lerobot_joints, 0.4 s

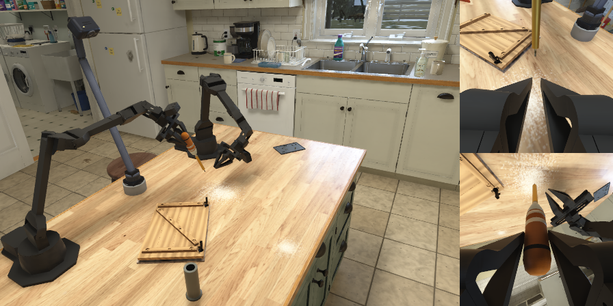R joints 80 23 61 -37 67 79, 272 67 270, 63 36 -69, -22 93 29, 31. L joints 23 14 109 55 74 58, 332 178 114, -39 -69 -61, -87 49 -1, 11. Camera 1051 -849 784, -48 76 -44, 86 51 -5
{"right_j1.pos": 79.7, "right_j2.pos": 23.1, "right_j3.pos": 61.2, "right_j4.pos": -37.0, "right_j5.pos": 66.6, "right_j6.pos": 79.1, "right_grip.pos": 47, "left_j1.pos": 23.2, "left_j2.pos": 14.3, "left_j3.pos": 109.2, "left_j4.pos": 55.1, "left_j5.pos": 74.4, "left_j6.pos": 58.4, "left_grip.pos": 17}

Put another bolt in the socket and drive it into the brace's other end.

{"right_j1.pos": 77.6, "right_j2.pos": 18.6, "right_j3.pos": 65.1, "right_j4.pos": -30.5, "right_j5.pos": 66.9, "right_j6.pos": 64.0, "right_grip.pos": 40, "left_j1.pos": 13.3, "left_j2.pos": 9.6, "left_j3.pos": 113.0, "left_j4.pos": 46.1, "left_j5.pos": 73.7, "left_j6.pos": 53.4, "left_grip.pos": 13}
